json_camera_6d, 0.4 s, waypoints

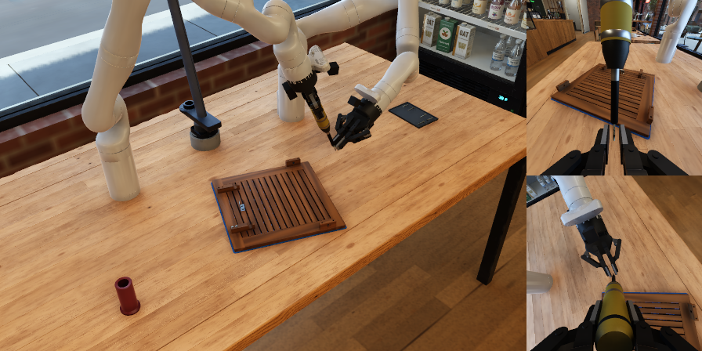R 144 -185 1468, 38 54 75, 27 71 -65, 33. L 229 -103 1612, -68 73 -10, -62 -49 62, 13. Camera 1770, -4 -79 -61
{"right": {"position": [0.144, -0.185, 1.468], "rotation": [0.886, -0.448, -0.122, 0.271, 0.711, -0.648], "gripper": 0.033}, "left": {"position": [0.229, -0.103, 1.612], "rotation": [-0.404, -0.479, -0.779, -0.615, -0.488, 0.619], "gripper": 0.013}}

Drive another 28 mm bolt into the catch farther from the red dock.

{"right": {"position": [0.113, -0.186, 1.455], "rotation": [0.885, -0.449, -0.124, 0.271, 0.712, -0.648], "gripper": 0.023}, "left": {"position": [0.259, -0.132, 1.615], "rotation": [-0.405, -0.479, -0.779, -0.615, -0.488, 0.619], "gripper": 0.013}}
